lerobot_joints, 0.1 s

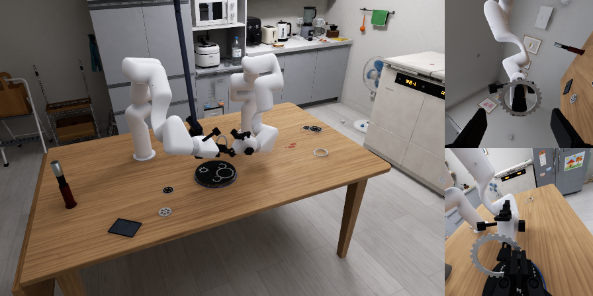R joints 44 20 -35 116 78 85 -113, 490 -22 211, -24 88 -40, 94 11 -31, 5. L joints 20 32 -13 144 118 118 120, 438 48 190, 23 -88 41, -26 -46 -85, 89. Camera 1560 -420 902, -80 30 -52, 37 93 -3
{"right_j1.pos": 43.6, "right_j2.pos": 20.1, "right_j3.pos": -35.0, "right_j4.pos": 115.6, "right_j5.pos": 77.7, "right_j6.pos": 84.8, "right_j7.pos": -113.2, "right_grip.pos": 6, "left_j1.pos": 20.3, "left_j2.pos": 31.8, "left_j3.pos": -12.7, "left_j4.pos": 143.5, "left_j5.pos": 118.3, "left_j6.pos": 118.0, "left_j7.pos": 120.1, "left_grip.pos": 100}

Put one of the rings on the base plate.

{"right_j1.pos": 42.4, "right_j2.pos": 19.9, "right_j3.pos": -35.6, "right_j4.pos": 114.9, "right_j5.pos": 76.2, "right_j6.pos": 86.3, "right_j7.pos": -113.5, "right_grip.pos": 1, "left_j1.pos": 19.3, "left_j2.pos": 31.2, "left_j3.pos": -17.3, "left_j4.pos": 143.3, "left_j5.pos": 111.3, "left_j6.pos": 118.0, "left_j7.pos": 112.4, "left_grip.pos": 100}
